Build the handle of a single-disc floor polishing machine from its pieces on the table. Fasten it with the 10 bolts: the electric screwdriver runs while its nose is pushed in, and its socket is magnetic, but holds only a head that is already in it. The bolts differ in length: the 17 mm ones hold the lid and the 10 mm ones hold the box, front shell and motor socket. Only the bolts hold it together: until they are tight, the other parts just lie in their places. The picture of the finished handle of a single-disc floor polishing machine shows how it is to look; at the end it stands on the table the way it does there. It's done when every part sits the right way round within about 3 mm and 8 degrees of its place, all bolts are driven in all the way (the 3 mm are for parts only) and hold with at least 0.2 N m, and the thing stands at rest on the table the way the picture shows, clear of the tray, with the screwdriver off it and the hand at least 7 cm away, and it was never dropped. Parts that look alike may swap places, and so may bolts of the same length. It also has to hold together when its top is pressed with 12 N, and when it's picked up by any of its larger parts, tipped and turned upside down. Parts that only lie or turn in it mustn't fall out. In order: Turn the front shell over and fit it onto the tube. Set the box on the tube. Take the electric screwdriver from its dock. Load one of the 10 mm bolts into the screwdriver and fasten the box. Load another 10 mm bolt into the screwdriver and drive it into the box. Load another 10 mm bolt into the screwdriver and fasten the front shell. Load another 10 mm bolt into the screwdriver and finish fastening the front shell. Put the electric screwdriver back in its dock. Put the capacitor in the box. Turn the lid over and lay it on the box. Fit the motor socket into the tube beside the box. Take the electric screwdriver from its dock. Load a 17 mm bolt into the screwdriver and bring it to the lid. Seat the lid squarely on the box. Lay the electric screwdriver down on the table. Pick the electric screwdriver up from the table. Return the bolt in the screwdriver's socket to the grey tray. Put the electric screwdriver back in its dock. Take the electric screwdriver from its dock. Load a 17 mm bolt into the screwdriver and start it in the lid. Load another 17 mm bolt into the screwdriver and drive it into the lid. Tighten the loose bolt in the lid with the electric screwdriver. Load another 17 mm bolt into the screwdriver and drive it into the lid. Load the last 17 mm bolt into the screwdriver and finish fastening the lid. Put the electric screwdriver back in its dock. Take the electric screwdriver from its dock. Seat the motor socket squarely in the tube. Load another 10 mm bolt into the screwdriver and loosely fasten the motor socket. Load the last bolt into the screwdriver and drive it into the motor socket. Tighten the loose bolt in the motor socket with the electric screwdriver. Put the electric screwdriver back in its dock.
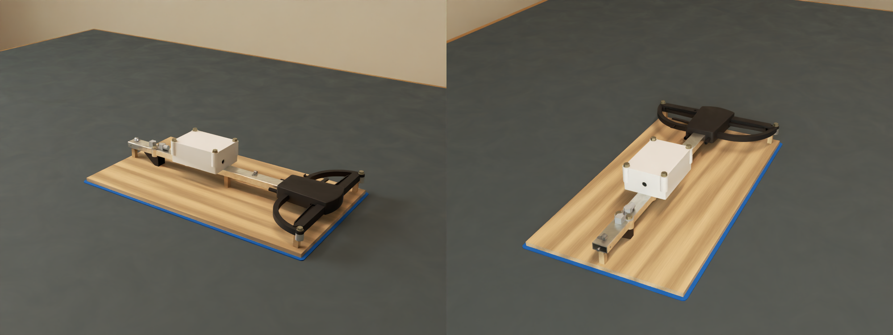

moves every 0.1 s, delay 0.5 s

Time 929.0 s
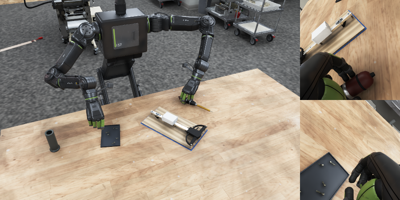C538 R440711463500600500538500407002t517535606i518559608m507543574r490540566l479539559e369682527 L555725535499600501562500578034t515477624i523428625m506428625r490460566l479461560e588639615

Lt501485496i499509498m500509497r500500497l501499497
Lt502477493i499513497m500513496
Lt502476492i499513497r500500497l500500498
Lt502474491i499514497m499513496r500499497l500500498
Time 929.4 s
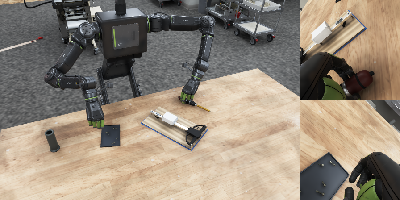C538 R440711462500600500538500407002t517535606i518559608m507543574r490540566l479539559e369682527 L555725535499600501562500578027t515472623i523430625m506430625r490460564l479461557e588639615

Ll500500498
Lr500499498l500499498
Lr500499498
L499497501l500499499
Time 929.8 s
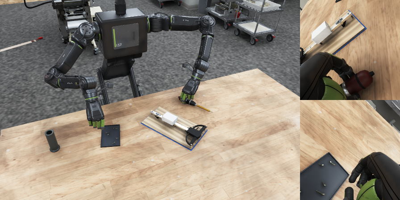C538 R440711462500600500538500407002t517535606i518559608m507543574r490540566l479539559e369682527 L555725535499600501562500578026t515472624i524431625m507431624r490460560l479460554e588639615

L499495501t503473490r500499499l500499499
L499491501i498512496r499499499
L500487501r499499499
L500481500r500499499
L499478500t503474491
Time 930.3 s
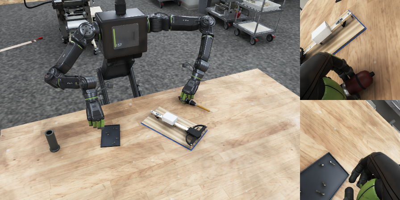C538 R440711462500600500538500407002t517535606i518559608m507543574r490540566l479539559e369682527 L555725535499600501562500578026t515473624i524432625m506432625r490459557l478459552e588639615

L499477500
L499477500
L499478500
L499480500
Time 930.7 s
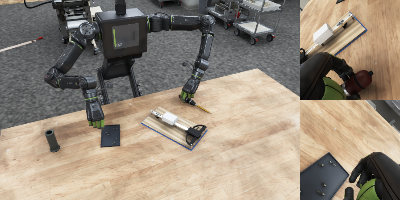C538 R440711463500600500538500407002t517535606i518559608m507543574r490540566l479539559e369682527 L555720535498600501562500578026t515472624i523431625m506431625r490458556l478458551e588637617

L499485501
L499491501
L500495501t502474491
hold
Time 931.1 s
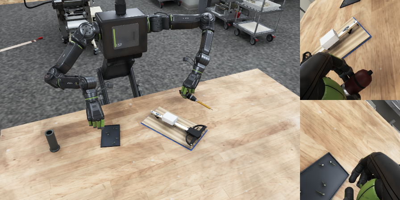C538 R440711463500600500538500407002t517535606i518559608m507543574r490540566l479539559e369682527 L555711535498600501562500578026t516472624i523432625m506431625r490457556l478458551e588634619

hold
hold
hold
hold
